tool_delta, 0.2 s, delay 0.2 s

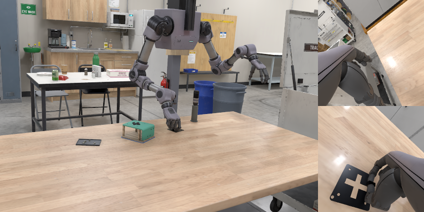R 115 559 1758, 0 100 0, 55 0 -83, 0, tips 15 36 109, 21 53 110, 5 44 64, -12 41 57, -27 39 52. L 678 289 2148, 0 100 0, -56 0 83, 96, tips 15 12 123, 26 -105 124, 5 -106 125, -16 -106 122, -40 -102 103. Base. Camera 560, 1 23 97, 100 -6 0

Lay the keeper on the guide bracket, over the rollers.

R498501490500500499501t502514493i499487492m500500499r500502499l500501499 L500500500
